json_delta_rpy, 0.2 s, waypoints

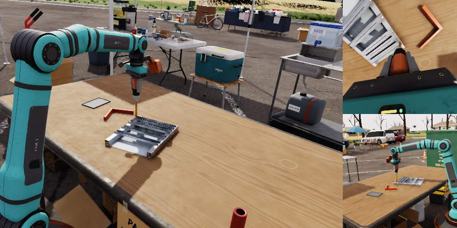R 732 181 192, 1 -1 -100, 4 100 -1, 34. Base. Camera -182 -840 659, 70 59 -40, 67 -74 8

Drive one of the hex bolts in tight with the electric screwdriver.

{"arm": {"position": {"x": -3.2, "y": -2.6, "z": 1.2}, "rotation": {"roll": 0.3, "pitch": 1.2, "yaw": 0.0}, "grip": 0.21}, "base": {"forward": 0.0, "left": -0.2, "turn_left": 0.0}}
